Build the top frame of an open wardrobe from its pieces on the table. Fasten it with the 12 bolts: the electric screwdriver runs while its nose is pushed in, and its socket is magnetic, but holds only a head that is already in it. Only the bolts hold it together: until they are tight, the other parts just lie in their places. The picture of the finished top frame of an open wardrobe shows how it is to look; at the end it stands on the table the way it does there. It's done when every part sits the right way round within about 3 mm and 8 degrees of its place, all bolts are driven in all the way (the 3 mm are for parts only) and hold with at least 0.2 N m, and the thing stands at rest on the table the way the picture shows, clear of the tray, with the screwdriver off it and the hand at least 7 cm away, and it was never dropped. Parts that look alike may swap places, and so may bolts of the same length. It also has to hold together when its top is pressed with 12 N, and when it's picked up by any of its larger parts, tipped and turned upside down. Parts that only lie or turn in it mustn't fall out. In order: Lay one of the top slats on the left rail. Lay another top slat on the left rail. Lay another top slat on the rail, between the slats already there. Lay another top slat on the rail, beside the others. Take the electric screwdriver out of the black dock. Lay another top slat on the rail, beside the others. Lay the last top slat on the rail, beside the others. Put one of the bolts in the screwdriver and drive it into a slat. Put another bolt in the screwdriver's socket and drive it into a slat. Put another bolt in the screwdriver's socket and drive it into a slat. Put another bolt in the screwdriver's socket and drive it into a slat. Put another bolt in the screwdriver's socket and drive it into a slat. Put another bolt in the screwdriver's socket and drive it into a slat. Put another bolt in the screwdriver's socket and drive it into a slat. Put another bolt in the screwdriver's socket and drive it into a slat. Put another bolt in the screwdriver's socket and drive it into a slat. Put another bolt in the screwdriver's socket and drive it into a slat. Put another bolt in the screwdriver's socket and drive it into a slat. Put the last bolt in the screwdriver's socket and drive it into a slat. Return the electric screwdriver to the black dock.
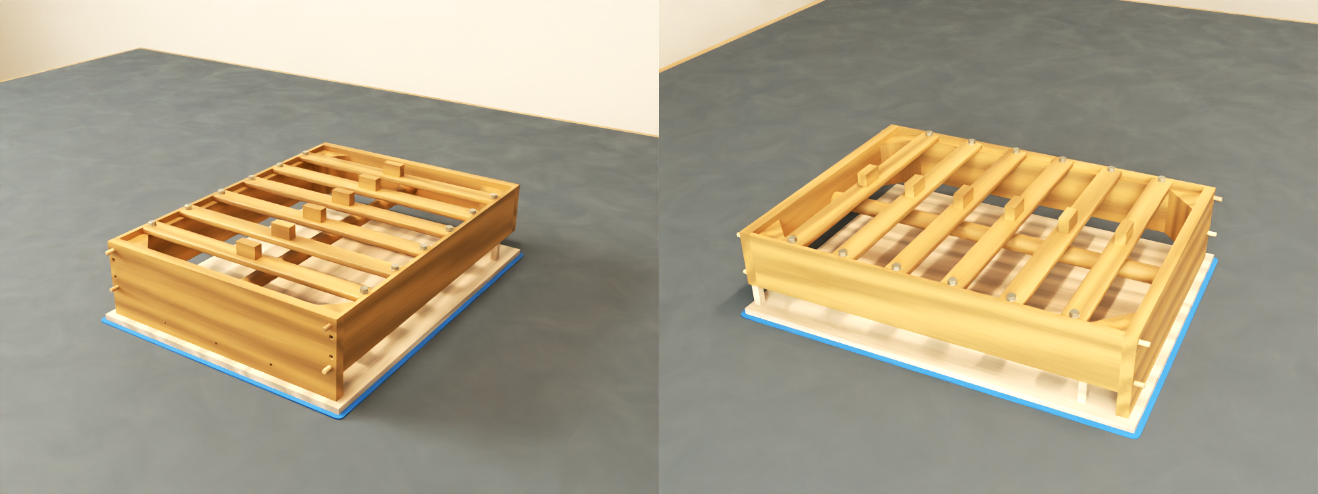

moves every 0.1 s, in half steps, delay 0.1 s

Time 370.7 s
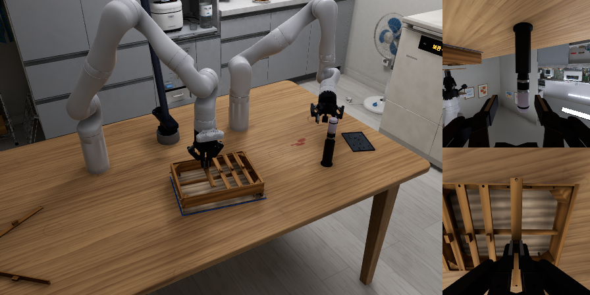C533 R484706546498600505404500471007e426578556 L604698603480519404598499479061e604606675

R510522510 L506510464
R503518502 L499506470
R502512501 L496502479
R498508499
hold
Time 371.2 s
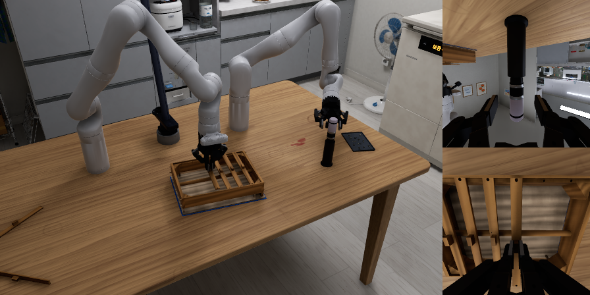C533 R486711547499600505404500471007e429580556 L605700597480517404598500479061e606609672

L500500500
hold
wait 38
L499500497
R500502500 L498504487
R502506501 L496506475
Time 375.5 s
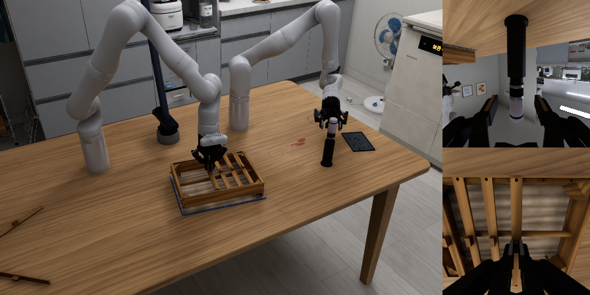C533 R486711547499600505404500472007e429580556 L605700595480517404598499480061e606609671

R500508500501500498500 L492508461
R500508500 L491510454
R500504496 L490510456
R502502497498500499500 L494506465
R502504497496500500500 L494504474
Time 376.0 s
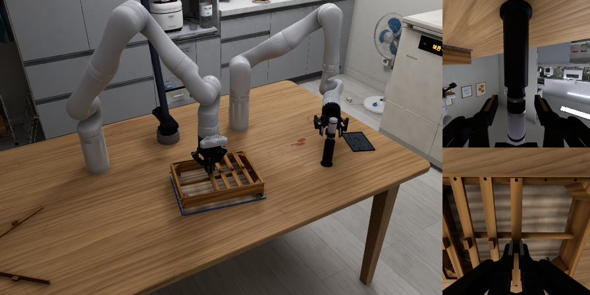C533 R486712546500600505404501472007e430580555 L603702585480517404598500479061e608610665

R500504500494500499500 L495502481
R500506500494500499500 L496502486
R500504500495500497500 L500502491
R500504500
R500502500
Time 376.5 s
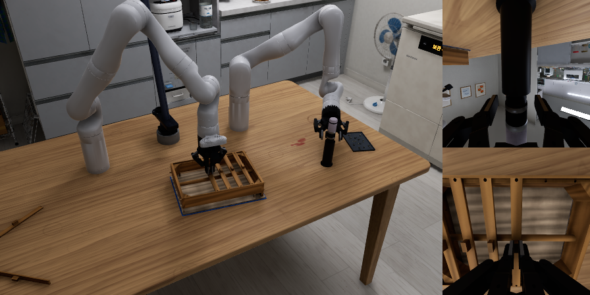C533 R486714547501600501404501472007e430580558 L602703582480517404598500480061e608611663

R500502500 L500500500
L500500500500500500460
L500500500500500500460
L500500500500500500460
L500500500500500500464
hold
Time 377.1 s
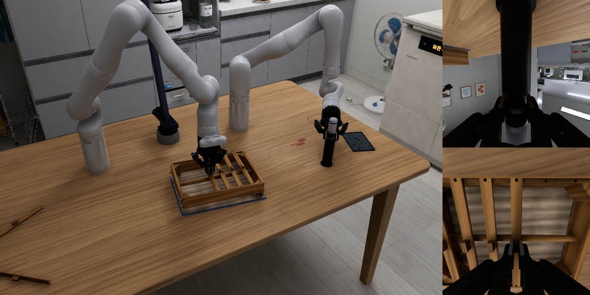C533 R486714547501600501404501472007e430580558 L602703582480517404598500479031e608611663

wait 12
L500500500
hold
hold
hold
hold
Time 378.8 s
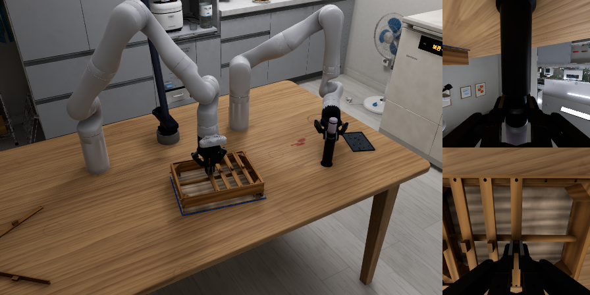C533 R486714547501600501404501472007e430580558 L602703582480517404598500480031e608611663

hold
hold
hold
hold
hold
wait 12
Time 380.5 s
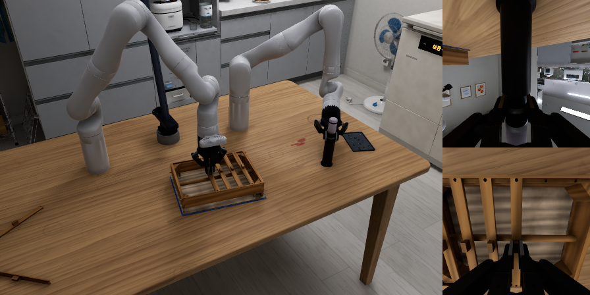C533 R486714547501600501404501472007e430580558 L602703582480517404598500480031e608611663

hold
hold
R500502500500500500515
hold
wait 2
R500492500
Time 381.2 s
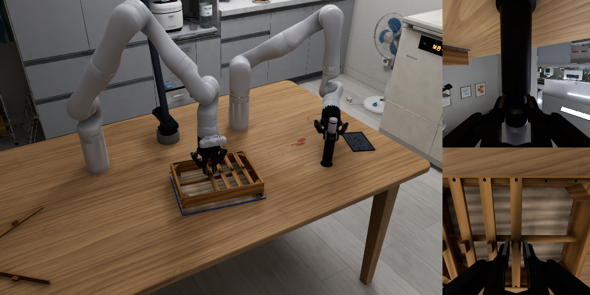C533 R486714547501600501404501472022e430580558 L602703582480517404598500480031e608611663

R500478500
R495462497
R475456488500502500500
R452458476
R425472463499504502500
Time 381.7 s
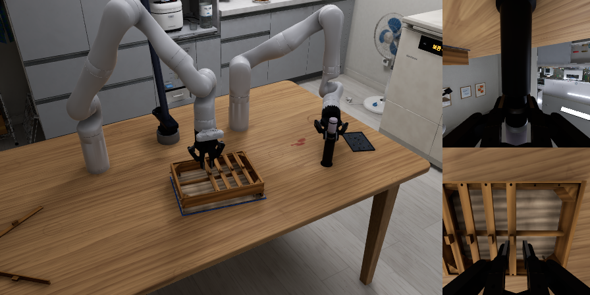C533 R481705544501600500404501472022e422574559 L602703582480517404598500480031e608611663

R408486456500506500500
R399498451502508501500
R399504451502510501500
R402508454500510500500
R403510453500512500500
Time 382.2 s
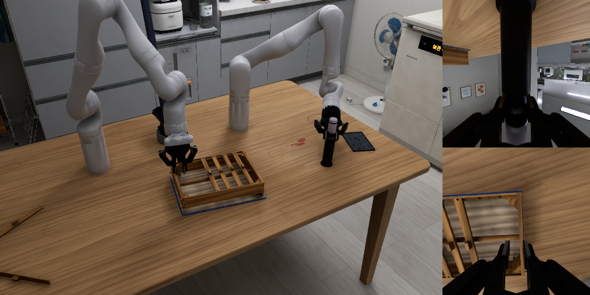C533 R455705532501600501402501480022e407568557 L602703582480517404598500480031e608611663

R401508452500516500500
R401508452499518502500
R404508451499520502500
R404508451500522500500
R401508452500522500500
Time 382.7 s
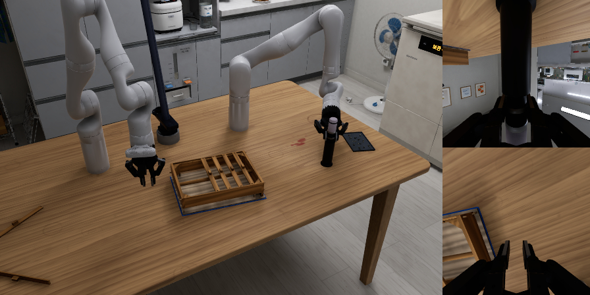C533 R429707519501600500400501496022e395565554 L602703582480517404598500480031e608611663

R399508455500522500504
R399508460499524502500
R396508461499526502500
R397508463499524502500
R394508468500524500500
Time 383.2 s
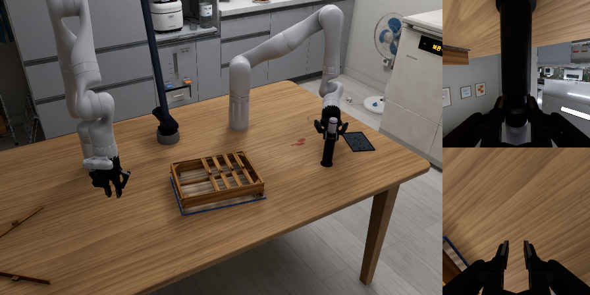C533 R402709508501600500402501518026e386565550 L602703582480517404598500480031e608611663

R394508473500524500500
R392510476500524500500
R391508483499522502500
R390508487499520502500
R390508492499518502500
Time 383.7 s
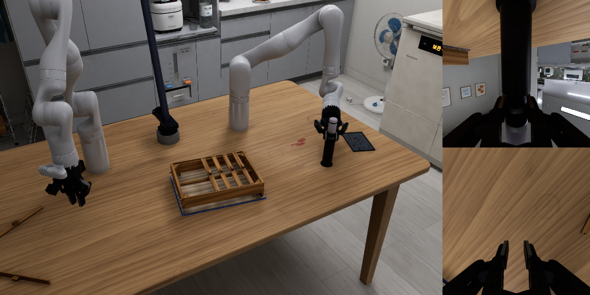C533 R374711502501600499408501538026e376566545 L602703582480517404598500480031e608611663

R391510494500516500500
R389510498500516500500
R389510498502514501500
R391510499501510503500
R393514500499508502500e439514482
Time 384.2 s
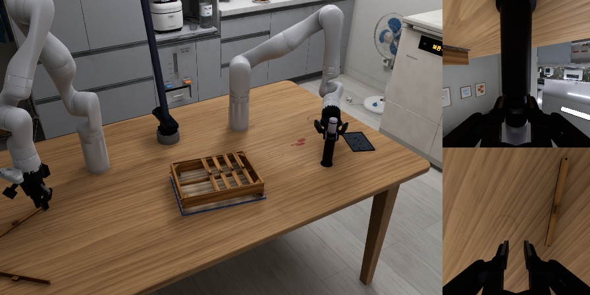C533 R344714501500600500413500550026e363568540 L602703582480517404598500480031e608611663

R395520499500506500500
R407528499500506500500
R432532499
R459532500
R482524499
